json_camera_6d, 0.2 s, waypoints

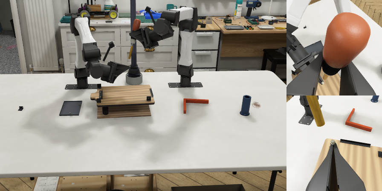R -80 -141 1692, 88 20 43, 38 24 -89, 2. L -51 -302 1682, -89 24 40, 40 -5 92, 29. Camera 835, 0 -90 -44
{"right": {"position": [-0.080, -0.141, 1.692], "rotation": [0.275, -0.952, -0.134, 0.380, 0.236, -0.894], "gripper": 0.002}, "left": {"position": [-0.051, -0.302, 1.682], "rotation": [-0.237, -0.970, 0.051, 0.399, -0.049, 0.916], "gripper": 0.029}}

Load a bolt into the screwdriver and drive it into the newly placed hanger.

{"right": {"position": [-0.080, -0.141, 1.691], "rotation": [0.281, -0.952, -0.120, 0.381, 0.225, -0.897], "gripper": 0.000}, "left": {"position": [-0.051, -0.297, 1.682], "rotation": [-0.261, -0.963, 0.064, 0.396, -0.046, 0.917], "gripper": 0.019}}
